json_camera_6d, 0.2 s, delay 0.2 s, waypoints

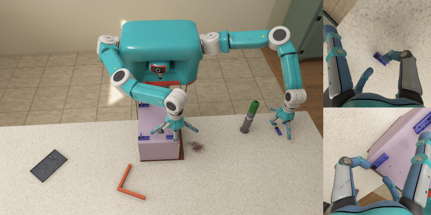R 55 112 1082, 1 65 76, -5 -76 65, 40, tips 0 -27 111, 96 0 109, 0 27 111, -96 0 109. L 612 88 1300, 1 65 76, 99 -13 10, 30, tips 0 22 112, 95 0 110, 0 -22 111, -96 0 109. Base. Camera 1088, -1 -65 -76
{"right": {"position": [0.055, 0.112, 1.082], "rotation": [-0.999, 0.040, -0.023, -0.045, -0.760, 0.648], "gripper": 0.040, "thumb": [0.000, -0.027, 0.111], "index": [0.096, 0.000, 0.109], "middle": [0.000, 0.027, 0.111], "ring": [-0.096, 0.000, 0.109]}, "left": {"position": [0.612, 0.088, 1.300], "rotation": [-0.165, -0.747, 0.644, 0.986, -0.130, 0.101], "gripper": 0.030, "thumb": [0.000, 0.022, 0.112], "index": [0.095, 0.000, 0.110], "middle": [0.000, -0.022, 0.111], "ring": [-0.096, 0.000, 0.109]}, "base": [0.000, 0.000, 0.000]}

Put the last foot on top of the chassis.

{"right": {"position": [0.055, 0.112, 1.082], "rotation": [-0.999, 0.040, -0.020, -0.043, -0.761, 0.647], "gripper": 0.040, "thumb": [0.000, -0.027, 0.112], "index": [0.096, 0.000, 0.109], "middle": [0.000, 0.027, 0.111], "ring": [-0.096, 0.000, 0.109]}, "left": {"position": [0.612, 0.108, 1.316], "rotation": [-0.169, -0.750, 0.640, 0.986, -0.129, 0.110], "gripper": 0.030, "thumb": [0.000, 0.023, 0.111], "index": [0.097, 0.000, 0.108], "middle": [0.000, -0.023, 0.111], "ring": [-0.096, 0.000, 0.108]}, "base": [0.000, 0.000, 0.001]}
